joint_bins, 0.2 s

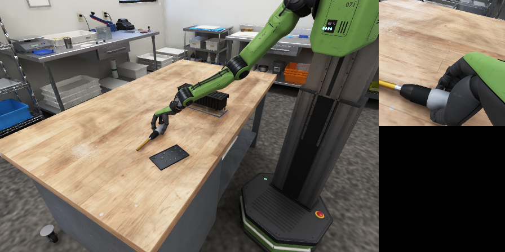R joints 19 28 49 -35 77, 561 -493 19, 38 14 -91, 34 -94 0, 26, tips 15 25 124, 23 67 125, 6 65 125, -10 43 56. Torso joints 794. Base. Camera 1001 279 606, -54 -65 -54, -77 64 0

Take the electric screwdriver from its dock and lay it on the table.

128 128 128 128 128 32 126 111 134 129 138 132 128 133 130 128 128 128 128 128 128 128
